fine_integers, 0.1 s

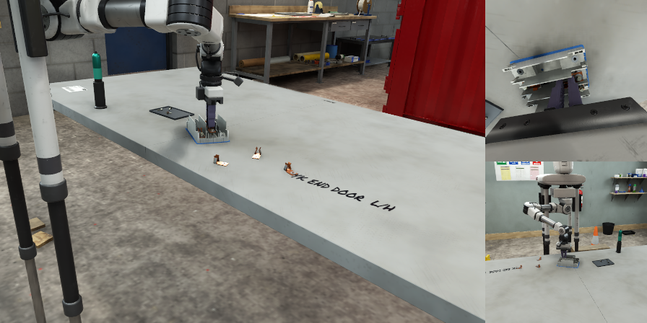R 637 -102 813, 1 1 -100, -43 -90 -1, 9. Base. Camera -193 -1081 1210, 65 65 -38, 72 -70 4
63724,-10189,81309,-30581,6851,-56,931,0,0,0

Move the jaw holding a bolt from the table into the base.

63724,-10174,80861,-30581,6854,-60,0,-4,-13,-1
